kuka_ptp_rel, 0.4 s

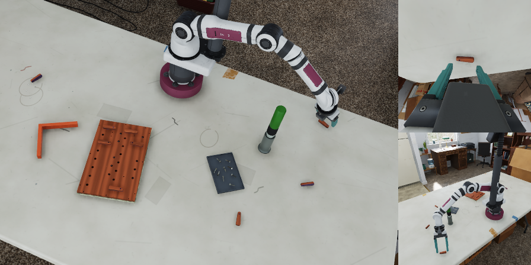R joints -84 66 60 23 58 71, -56 583 36, -45 22 -87, -45 -89 0, 58. Camera 1062 356 1255, -56 -13 -82, -37 92 11

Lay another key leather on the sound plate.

PTP_REL {A1 0.12, A2 1.88, A3 -0.72, A4 0.93, A5 -1.02, A6 -0.75}
